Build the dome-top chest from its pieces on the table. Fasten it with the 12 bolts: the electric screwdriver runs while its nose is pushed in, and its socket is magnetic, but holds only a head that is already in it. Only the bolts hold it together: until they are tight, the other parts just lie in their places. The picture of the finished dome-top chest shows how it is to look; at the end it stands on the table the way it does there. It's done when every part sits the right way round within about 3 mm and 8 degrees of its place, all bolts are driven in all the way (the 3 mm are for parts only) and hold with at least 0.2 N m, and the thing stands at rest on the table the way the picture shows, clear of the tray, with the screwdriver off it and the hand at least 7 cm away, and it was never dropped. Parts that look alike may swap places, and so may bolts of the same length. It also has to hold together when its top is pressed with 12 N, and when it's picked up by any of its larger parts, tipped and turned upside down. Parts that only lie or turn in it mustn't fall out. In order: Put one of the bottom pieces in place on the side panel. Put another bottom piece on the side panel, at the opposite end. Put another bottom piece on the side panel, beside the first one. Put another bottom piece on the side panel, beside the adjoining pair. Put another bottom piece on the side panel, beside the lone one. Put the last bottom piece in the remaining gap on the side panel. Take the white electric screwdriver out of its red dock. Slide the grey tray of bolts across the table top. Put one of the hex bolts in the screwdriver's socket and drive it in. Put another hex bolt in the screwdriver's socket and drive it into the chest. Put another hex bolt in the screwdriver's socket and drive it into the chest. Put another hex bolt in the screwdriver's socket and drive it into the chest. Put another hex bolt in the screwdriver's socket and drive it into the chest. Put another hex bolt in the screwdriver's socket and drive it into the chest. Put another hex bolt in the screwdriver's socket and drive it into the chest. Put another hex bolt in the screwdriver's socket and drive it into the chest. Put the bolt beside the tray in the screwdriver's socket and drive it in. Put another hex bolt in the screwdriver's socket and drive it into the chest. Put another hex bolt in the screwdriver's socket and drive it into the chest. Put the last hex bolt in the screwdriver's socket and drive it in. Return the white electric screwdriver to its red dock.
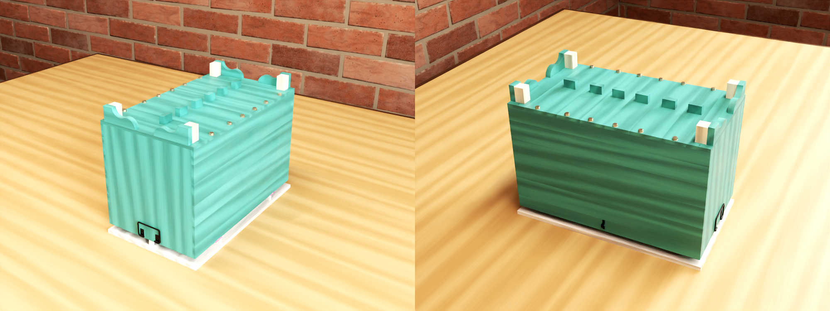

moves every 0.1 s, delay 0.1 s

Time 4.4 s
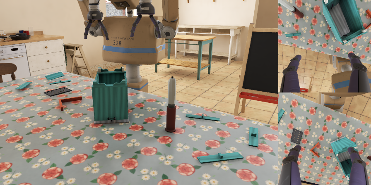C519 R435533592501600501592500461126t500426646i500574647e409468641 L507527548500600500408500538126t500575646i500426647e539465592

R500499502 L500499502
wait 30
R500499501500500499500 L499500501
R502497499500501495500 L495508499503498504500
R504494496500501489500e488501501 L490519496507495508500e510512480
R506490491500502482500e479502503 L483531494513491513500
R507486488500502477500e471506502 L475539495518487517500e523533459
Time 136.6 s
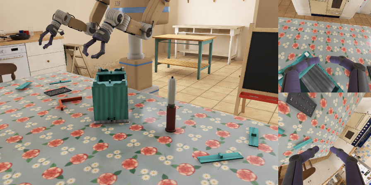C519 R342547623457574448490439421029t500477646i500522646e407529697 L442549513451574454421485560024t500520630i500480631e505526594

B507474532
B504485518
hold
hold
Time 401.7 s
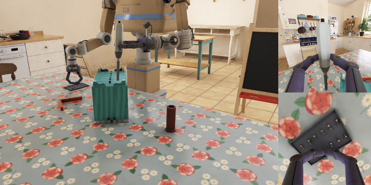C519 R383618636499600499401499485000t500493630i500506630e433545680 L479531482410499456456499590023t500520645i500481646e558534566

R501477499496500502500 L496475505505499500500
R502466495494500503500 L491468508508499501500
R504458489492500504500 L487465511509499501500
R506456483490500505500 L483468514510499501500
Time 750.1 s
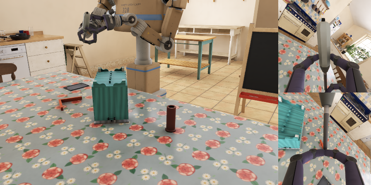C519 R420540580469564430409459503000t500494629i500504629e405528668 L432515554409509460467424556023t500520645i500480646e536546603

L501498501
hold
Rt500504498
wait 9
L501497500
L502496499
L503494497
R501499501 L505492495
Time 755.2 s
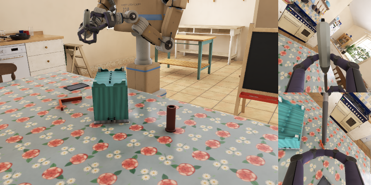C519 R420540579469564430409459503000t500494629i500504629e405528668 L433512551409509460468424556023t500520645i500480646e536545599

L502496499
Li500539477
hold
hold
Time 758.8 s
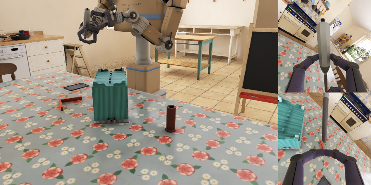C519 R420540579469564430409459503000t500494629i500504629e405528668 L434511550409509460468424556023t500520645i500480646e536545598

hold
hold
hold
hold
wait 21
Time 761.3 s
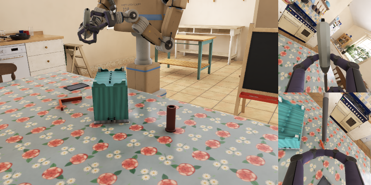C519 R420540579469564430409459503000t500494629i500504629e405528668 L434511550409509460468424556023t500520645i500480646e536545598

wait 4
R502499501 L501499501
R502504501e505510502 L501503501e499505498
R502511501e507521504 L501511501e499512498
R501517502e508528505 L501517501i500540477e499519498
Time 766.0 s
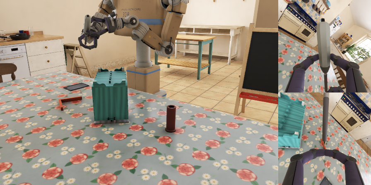C519 R420547580469564430409459503000t500494629i500504629e407538670 L434518550409509460468424556023t500520645i500481646e536552598

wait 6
Ri500495497
Rt500500499i500499499
Rt500495501i500505501
Rt500494501i500508501
Rt500495501
hold
hold
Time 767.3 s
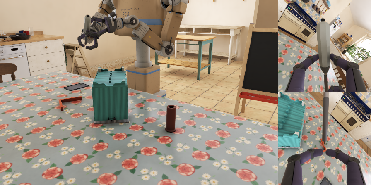C519 R420547580469564430409459503006t500488630i500511630e407538670 L434518550409509460468424556023t500520645i500481646e536552598

hold
R500502503 L502496499
R498510509500501498500 L504492494499500500500
R494521514499502496500 L506491490495499499500
R491532517499503495500 L507494487490498497500
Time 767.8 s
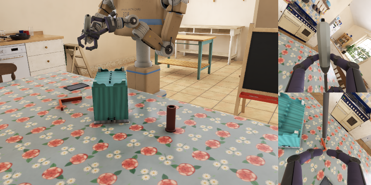C519 R419550581469565430408461504008t500488630i500512630e408541675 L434517548409509460467425557023t500520645i500481646e536552596

R489540519500504494500 L507499484486497495500
R488544519502504493500e550533536 L508504482484496494500
R487547518504505493500 L509507480483496493500i500540476
R486549518507505492500 L509508480483496493500
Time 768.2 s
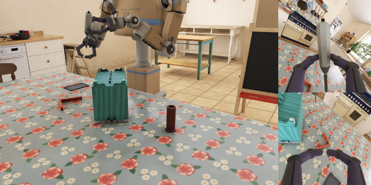C519 R415564588472568432405468507008t500488630i500512630e420550686 L437517542411508455461437567023t500520645i500481646e538552593

R487548517510504491500 L509508481484496493500
R489549516513504490500 L509510482484495493500
R489548513517505490500 L509511482484495493500
R488549512520505488500 L508512482484495492500
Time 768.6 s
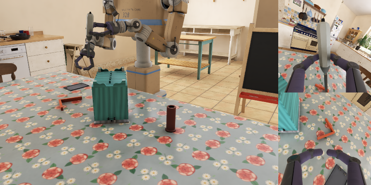C519 R410585594477579443403479510008t500488630i500512630e442555689 L440521534414506448451459577023t500520645i500481646e542553590

R488546511523505488500 L507512483485496492500
R490547511526506487500 L507512483485496491500
R491542509526506488500 L507513486485496492500i500539477
R494534506523505490500 L505514491487495492500e505500498
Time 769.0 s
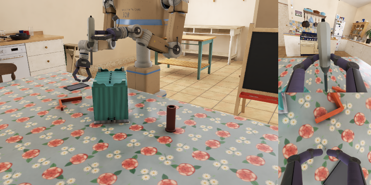C519 R404609600491597478401494513008t500488630i500512630e437551671 L444528525419504442442486580023t500521645i500481646e547553588

R497526503518504492500 L503515495489496494500
R498520503510502496500 L501514499
R500513502 L501512501
R501506502501500500500
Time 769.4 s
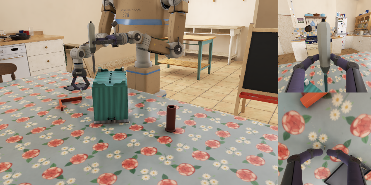C519 R403620601500600500401500517008t500488630i500512630e432544660 L445534522422502438438500578023t500521645i500481646e549553589

L501499502
L500498501500500499500
L500498501
L500497501500500500500
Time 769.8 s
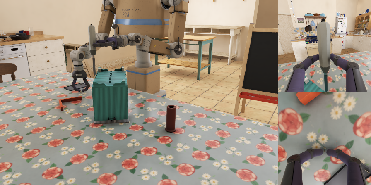C519 R403620601500600500401500517008t500488630i500512630e431544660 L445536522422502438438500578023t500521645i500481646e549553589

hold
hold
hold
hold
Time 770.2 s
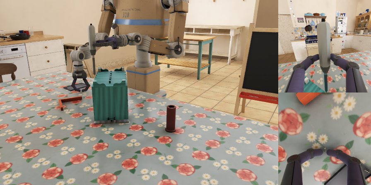C519 R403620601500600500401500517008t500488630i500512630e431544660 L445535522422502438438500578023t500521645i500481646e549553589

hold
hold
hold
hold
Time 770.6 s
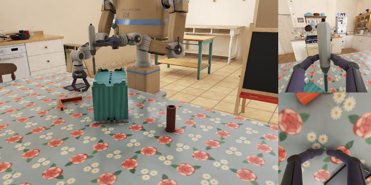C519 R403620601500600500401500517008t500488630i500512630e431544660 L445535522422502438438500578023t500521645i500481646e549553589

hold
L501499502
L501501502
L500502501
L500503501
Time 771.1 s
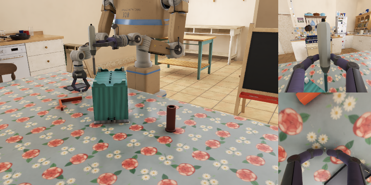C519 R403620601500600500401500517008t500488630i500512630e431544660 L445536522422502438438500578023t500521645i500481646e549553589

L500502501
L501501502
hold
hold
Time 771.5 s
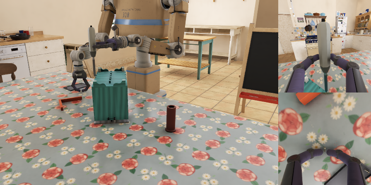C519 R403620601500600500401500517008t500488630i500512630e431544660 L445537522422502438438500578023t500521645i500481646e549553590

hold
hold
hold
hold
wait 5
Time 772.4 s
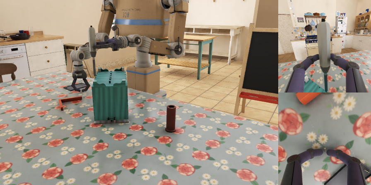C519 R403620601500600500401500517008t500488630i500512630e431544660 L445538522422502438438500578023t500521645i500481646e549553590

hold
hold
hold
L500499501
L500500500
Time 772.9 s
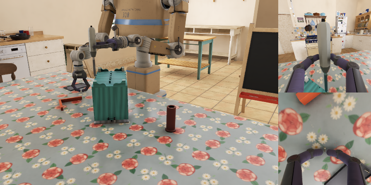C519 R403620601500600500401500517008t500488630i500512630e431544660 L445538522422502438438500578023t500521645i500481646e549553590

hold
L500499501
hold
L500499502
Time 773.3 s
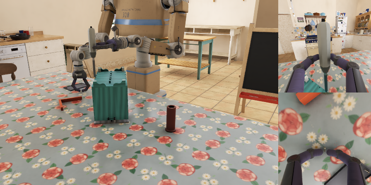C519 R403620601500600500401500517008t500488630i500512630e431544660 L445538522422502438438500578023t500521645i500481646e549553590

L501499501
hold
L501500501
hold
L500498501
hold
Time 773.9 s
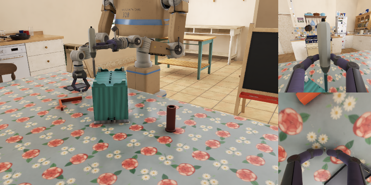C519 R403620601500600500401500517008t500488630i500512630e431544660 L445538522422502438438500578023t500521645i500481646e549553590

hold
hold
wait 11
L501497502
L501496502
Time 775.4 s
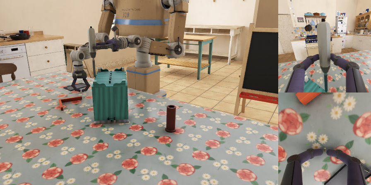C519 R403620601500600500401500517008t500488630i500512630e431544660 L445538522422502438438500578023t500521645i500481646e549553590

L501495502
hold
hold
hold
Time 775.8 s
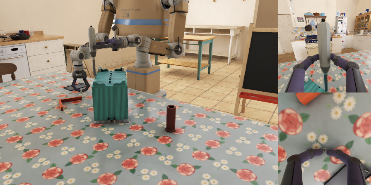C519 R403620601500600500401500517008t500488630i500512630e431544660 L445538522422502438438500578023t500521645i500481646e549553590

hold
hold
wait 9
Li500539478
hold
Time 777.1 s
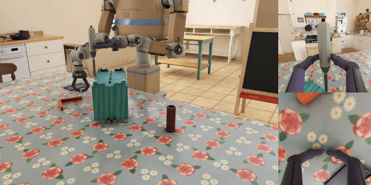C519 R403620601500600500401500517008t500488630i500512630e431544660 L445538522422502438438500578023t500521645i500481646e549553590

L501500501
hold
L500500501
L500499501
hold
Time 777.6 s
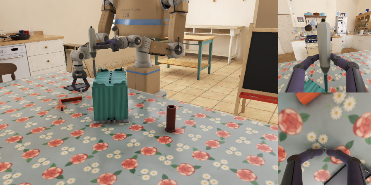C519 R403620601500600500401500517008t500488630i500512630e431544660 L445538522422502438438500578023t500521645i500481646e549553590

L501499501
hold
hold
hold
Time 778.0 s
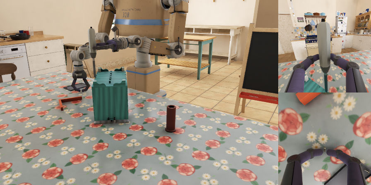C519 R403620601500600500401500517008t500488630i500512630e431544660 L445539522422502438438500578023t500521645i500481646e549553590

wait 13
L501499502
L501501502
L500504501
L500505501
L500505501
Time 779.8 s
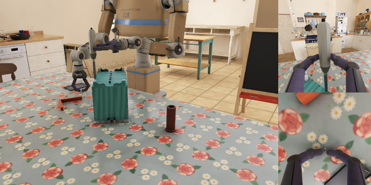C519 R403620601500600500401500517008t500488630i500512630e431544660 L445540522422502438438500578023t500521645i500481646e549553590

L501507502
hold
L501504501
hold
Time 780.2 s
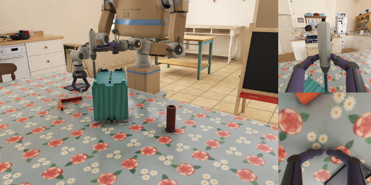C519 R403620601500600500401500517008t500488630i500512630e431544660 L445541522422501438438500578023t500521645i500481646e549554591

hold
hold
hold
hold
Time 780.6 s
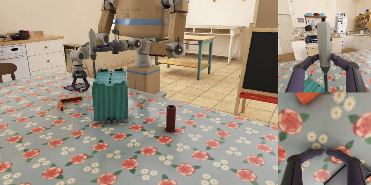C519 R403620601500600500401500517008t500488630i500512630e431544660 L445541522422501438438500578023t500521645i500481646e549554591

Le492502513
L501504501
Lt500474488
L501504501
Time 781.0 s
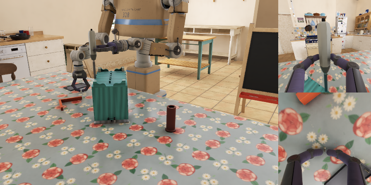C519 R403620601500600500401500517008t500488630i500512630e431544660 L445541522422501438438500578023t500521645i500481646e547554594

hold
L501504501
L500505501
hold
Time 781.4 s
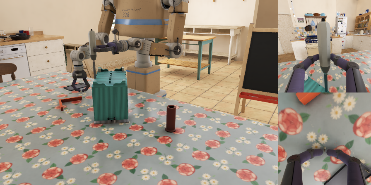C519 R403620601500600500401500517008t500488630i500512630e431544660 L445541522422501438438500578023t500521645i500481646e547554594

hold
hold
hold
L501505501
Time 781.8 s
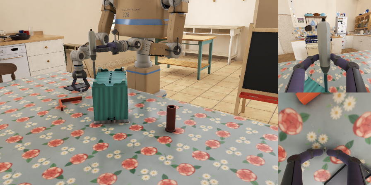C519 R403620601500600500401500517008t500488630i500512630e431544660 L445542522422501438438500578023t500521645i500481646e547554594

hold
hold
hold
hold
